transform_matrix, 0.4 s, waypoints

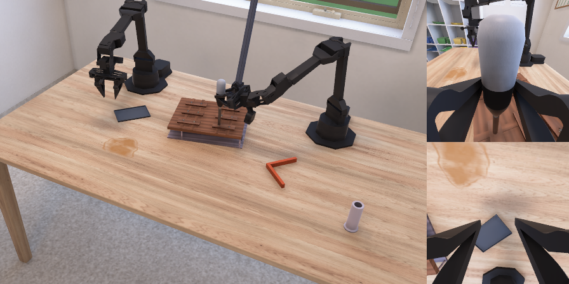R 447 -395 156, 0 0 -100, 19 -98 0, 48. L 316 39 208, -7 -96 -27, -100 8 -1, 36. Camera 1721 614 1085, -74 -31 -59, -42 91 4
right matrix: 0.982 0.187 0.000 0.447 0.187 -0.982 -0.004 -0.395 -0.001 0.004 -1.000 0.156; gripper: 0.048
left matrix: -0.034 -0.997 -0.071 0.316 -0.269 0.077 -0.960 0.039 0.963 -0.014 -0.271 0.208; gripper: 0.036

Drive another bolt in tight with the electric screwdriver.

right matrix: 0.982 0.187 -0.001 0.448 0.187 -0.982 -0.004 -0.395 -0.002 0.004 -1.000 0.156
left matrix: -0.036 -0.997 -0.064 0.315 -0.267 0.071 -0.961 0.036 0.963 -0.018 -0.268 0.208; gripper: 0.026
